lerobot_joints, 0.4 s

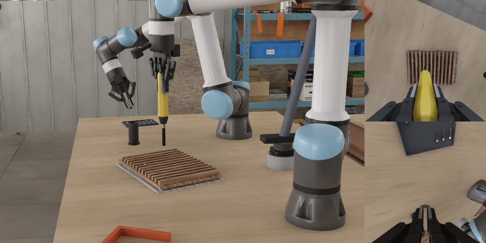R joints -36 15 104 89 87 -126, 485 -551 127, -37 34 -87, -93 -5 37, 6. L joints 32 0 98 98 90 53, 406 52 297, 0 0 -100, 37 -93 0, 29. Camera 569 1569 539, -14 -96 -23, -99 15 0
{"right_j1.pos": -36.4, "right_j2.pos": 14.9, "right_j3.pos": 103.9, "right_j4.pos": 88.5, "right_j5.pos": 86.6, "right_j6.pos": -126.2, "right_grip.pos": 7, "left_j1.pos": 31.6, "left_j2.pos": -0.4, "left_j3.pos": 97.8, "left_j4.pos": 97.6, "left_j5.pos": 90.5, "left_j6.pos": 53.1, "left_grip.pos": 34}

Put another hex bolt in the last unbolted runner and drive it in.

{"right_j1.pos": -23.0, "right_j2.pos": 13.5, "right_j3.pos": 105.7, "right_j4.pos": 89.6, "right_j5.pos": 88.5, "right_j6.pos": -97.9, "right_grip.pos": 7, "left_j1.pos": 31.6, "left_j2.pos": -0.4, "left_j3.pos": 97.7, "left_j4.pos": 97.5, "left_j5.pos": 90.4, "left_j6.pos": 53.1, "left_grip.pos": 23}
